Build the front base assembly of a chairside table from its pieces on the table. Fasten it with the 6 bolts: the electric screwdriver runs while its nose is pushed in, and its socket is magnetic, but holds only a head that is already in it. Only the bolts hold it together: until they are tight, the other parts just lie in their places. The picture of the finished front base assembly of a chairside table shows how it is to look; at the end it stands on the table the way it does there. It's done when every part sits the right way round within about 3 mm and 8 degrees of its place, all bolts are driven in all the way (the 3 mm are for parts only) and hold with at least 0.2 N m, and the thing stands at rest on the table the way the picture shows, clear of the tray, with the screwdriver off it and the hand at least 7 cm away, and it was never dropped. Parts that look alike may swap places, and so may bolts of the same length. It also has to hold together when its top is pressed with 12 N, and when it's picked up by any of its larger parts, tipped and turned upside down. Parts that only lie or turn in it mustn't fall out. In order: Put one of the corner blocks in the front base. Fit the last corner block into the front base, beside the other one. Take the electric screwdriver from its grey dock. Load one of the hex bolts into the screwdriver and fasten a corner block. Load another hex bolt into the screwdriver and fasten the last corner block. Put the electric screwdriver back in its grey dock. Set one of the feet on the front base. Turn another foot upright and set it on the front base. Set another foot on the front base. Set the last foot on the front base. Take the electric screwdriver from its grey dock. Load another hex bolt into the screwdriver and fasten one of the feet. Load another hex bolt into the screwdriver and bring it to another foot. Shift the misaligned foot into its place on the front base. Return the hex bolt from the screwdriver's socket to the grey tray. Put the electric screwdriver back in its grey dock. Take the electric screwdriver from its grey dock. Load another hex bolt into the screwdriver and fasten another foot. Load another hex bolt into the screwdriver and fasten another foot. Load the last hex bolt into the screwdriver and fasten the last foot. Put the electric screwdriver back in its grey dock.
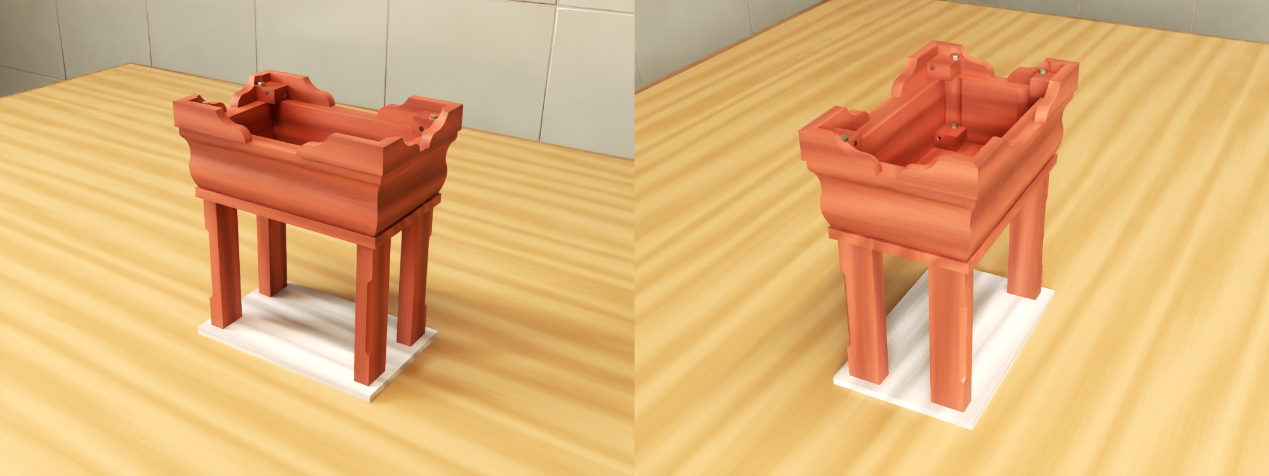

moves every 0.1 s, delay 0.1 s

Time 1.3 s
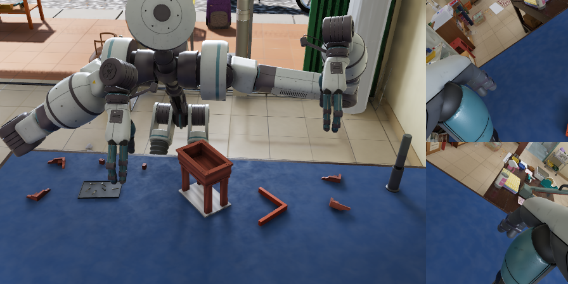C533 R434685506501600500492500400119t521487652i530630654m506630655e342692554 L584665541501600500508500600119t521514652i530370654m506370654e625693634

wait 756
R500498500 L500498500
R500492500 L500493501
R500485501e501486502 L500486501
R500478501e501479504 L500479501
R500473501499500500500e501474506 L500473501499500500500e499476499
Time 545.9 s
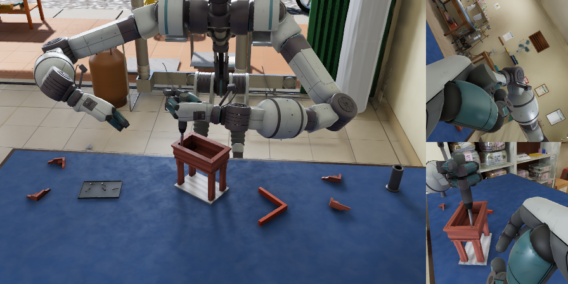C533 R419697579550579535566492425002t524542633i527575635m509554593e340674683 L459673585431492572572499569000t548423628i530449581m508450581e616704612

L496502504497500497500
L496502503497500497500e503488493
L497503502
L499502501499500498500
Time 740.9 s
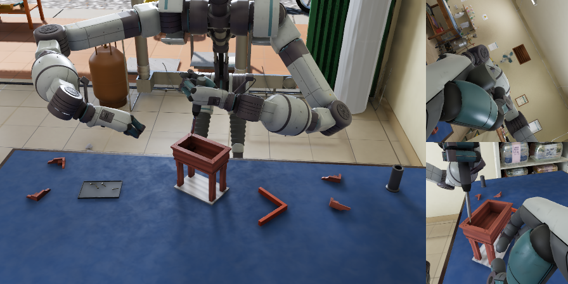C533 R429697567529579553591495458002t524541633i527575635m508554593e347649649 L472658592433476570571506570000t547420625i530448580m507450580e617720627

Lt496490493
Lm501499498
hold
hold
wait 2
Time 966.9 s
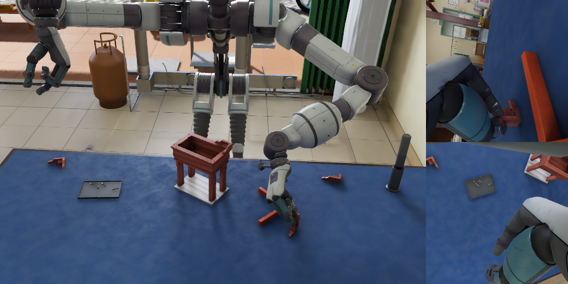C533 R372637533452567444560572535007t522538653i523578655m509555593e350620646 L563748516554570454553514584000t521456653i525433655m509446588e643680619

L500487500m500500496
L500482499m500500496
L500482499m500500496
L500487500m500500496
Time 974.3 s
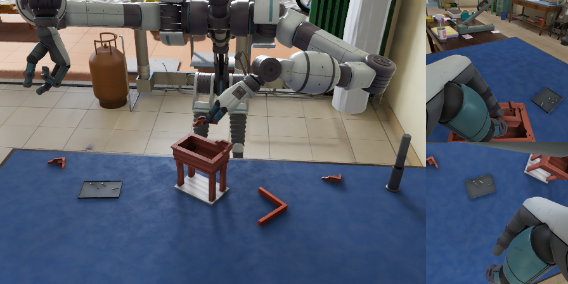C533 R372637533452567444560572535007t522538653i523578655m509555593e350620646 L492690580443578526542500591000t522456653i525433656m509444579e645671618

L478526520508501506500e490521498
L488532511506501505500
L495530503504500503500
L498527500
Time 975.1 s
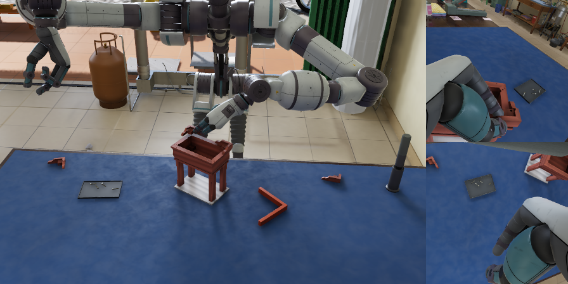C533 R372637533452567444560572535007t522538653i523578655m509555593e350620646 L485706586438571534543494590000t522456653i525433656m509444579e642682619

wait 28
Li502512496
Lt503488496
hold
hold
hold
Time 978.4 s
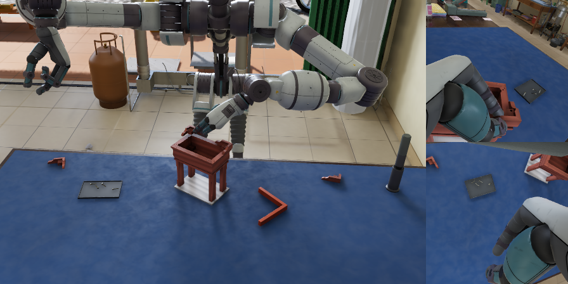C533 R372637533452567444560572535007t522538653i523578655m509555593e350620646 L485706586438571534543494590000t522456653i525433656m509444579e642682619

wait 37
Lt502488497
hold
hold
hold
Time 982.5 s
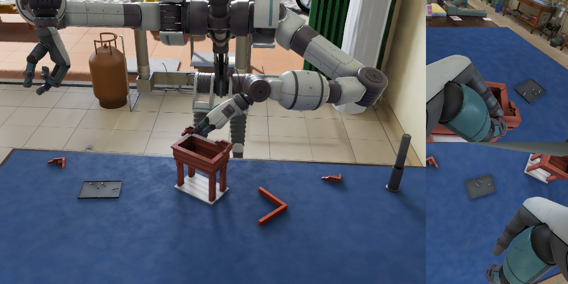C533 R372637533452567444560572535007t522538653i523578655m509555593e350620646 L485706586438571534543494590000t522455653i525433656m509444579e642682619

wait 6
L501502500500501501500
L501504500
L502504499499502501500
L501503499
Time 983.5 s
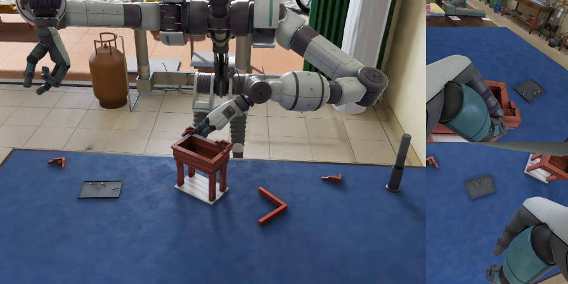C533 R372637533452567444560572535007t522538653i523578655m509555593e350620646 L486707586438570535544495589000t522455653i525433656m509444579e643682620

L501503499
L500503500
hold
L500501500
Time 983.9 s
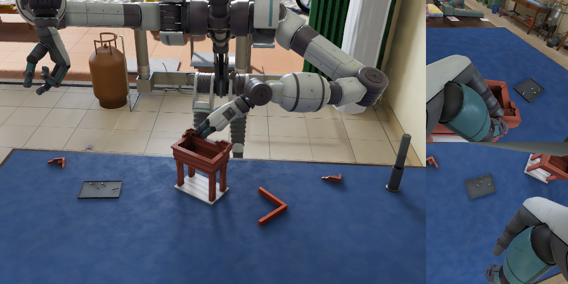C533 R372637533452567444560572535007t522538653i523578655m509555593e350620646 L486708585438571535545496589000t522455653i525433656m509444579e643682620

L500502500
hold
L500502500
Lt502488496
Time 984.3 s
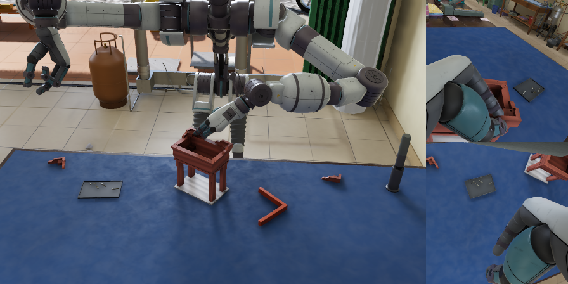C533 R372637533452567444560572535007t522538653i523578655m509555593e350620646 L486708585438570535545496589000t522455653i525433656m509444579e643682621

L500502500
L500503500
hold
L500500500
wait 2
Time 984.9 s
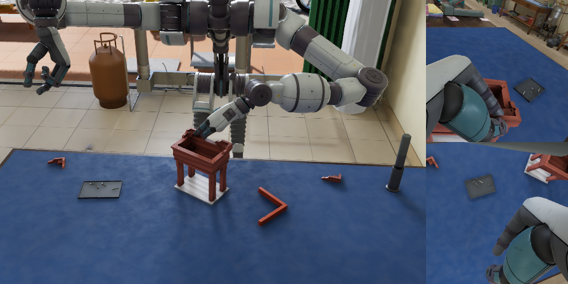C533 R372637533452567444560572535007t522538653i523578655m509555593e350620646 L486708585438570535545496589000t522455653i525433656m509444579e643682621

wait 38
Lt501492498i501508498
Lt500498500i500502500
Lt500501500i500499500
hold
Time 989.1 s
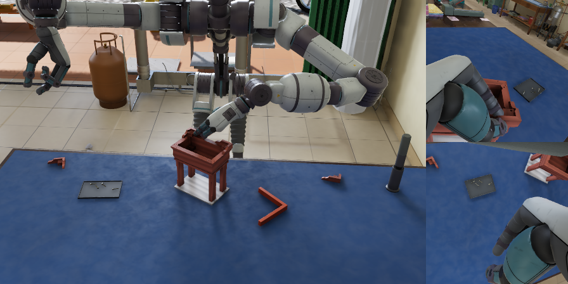C533 R372637533452567444560572535007t522538653i523578655m509555593e350620646 L486708585438570535545496589000t522457654i525432656m509444579e643682621

Lt501500499i500497500
Lt501500499i500497500
Lt500502500i499493500
Lt500507500i498484500m500501505
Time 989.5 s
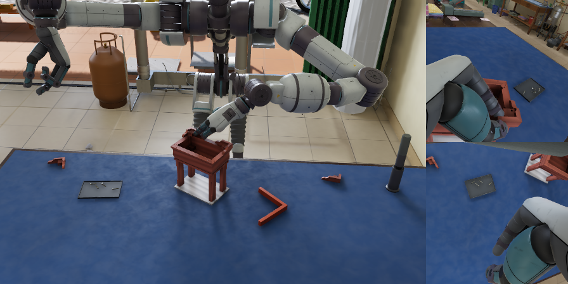C533 R372637533452567444560572535007t522538653i523578655m509555593e350620646 L486709585438570535545495589001t522459653i525431656m509444579e643683621

Lt500508500i498482499m500500507
Lt500504500i499493499
Lt500499500i500501499m500499505
Li500505500m500500503
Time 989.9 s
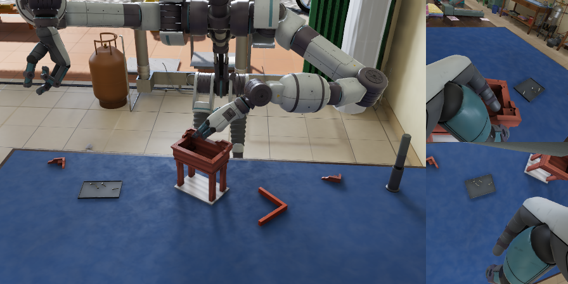C533 R372637533452567444560572535007t522538653i523578655m509555593e350620646 L486709585438570535545495589013t522465653i523419655m509444586e643683621

Lt500497500m500500503
Lm500500503
L501498500
L505492498m500500502
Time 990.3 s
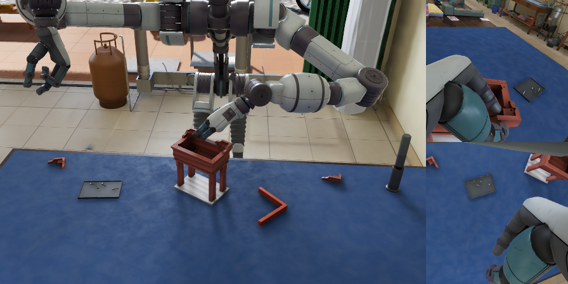C533 R372637533452567444560572535007t522538653i523578655m509555593e350620646 L486708585438570535545495589009t522462653i523422655m509444590e643682621

L510488496m500501502
L516490494
L519495494
L520499495m500500501
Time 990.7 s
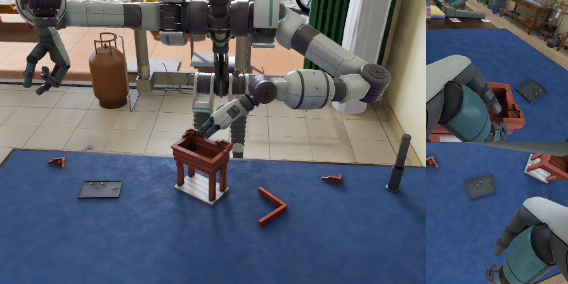C533 R372637533452567444560572535007t522538653i523578655m509555593e350620646 L492705583438571535545496589008t522462653i523422655m509445592e647678623

L516501496
L509502498
hold
hold
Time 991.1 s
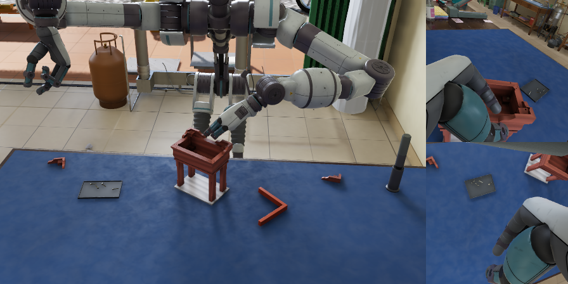C533 R372637533452567444560572535007t522538653i523578655m509555593e350620646 L496705582438571535545496589008t522462653i523422655m509445593e650677627

hold
hold
hold
hold
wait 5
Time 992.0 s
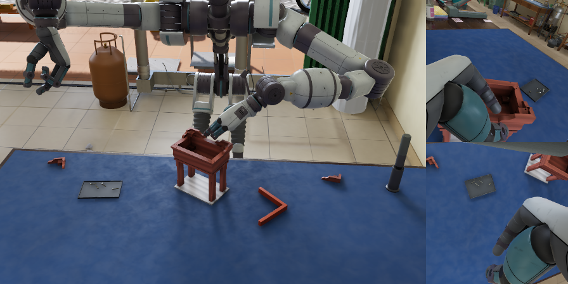C533 R372637533452567444560572535007t522538653i523578655m509555593e350620646 L496705582438571535545495589008t522462653i523422655m509445593e650677626

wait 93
R499502501t500498500i500502499 L502498499
R497510507502499501500 L508492497
R495520515503497501500i500502500 L518486493500500499500
R492529523505495502500 L530485489501499497500
R490535528507494502500 L540487485501499495500e519474517
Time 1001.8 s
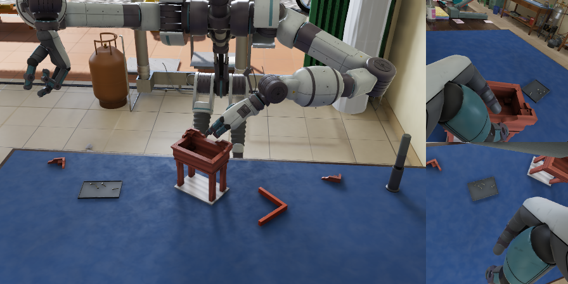C533 R371642537452568445558572538010t521536653i523580655m509555593e347624651 L501702580439571535545495589008t522462653i523422655m509445593e654672629

R490540531509492502500 L546489482501498493500
R491542531511491502500 L549489481501498492500
R492544530512491502500e491511518 L550491481502498492500
R492544529513491502500 L550491481502499491500
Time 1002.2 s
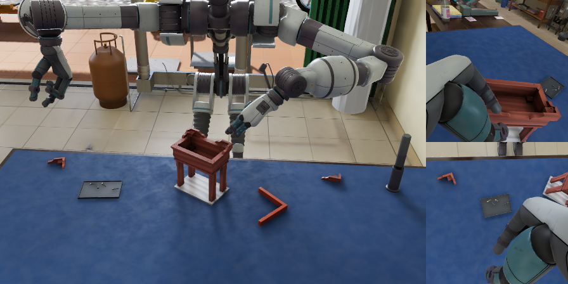C533 R367659550456573448550568553010t521536653i523580655m509555593e342630659 L520697573445576534541490590008t522462653i523422655m509445593e661662638

R491544529513490502500 L549491480502498490500
R490545530514489501500 L548492481502498490500
R490542529515488500500 L547490480502498489500
R490542530515488500500 L546490480502498489500
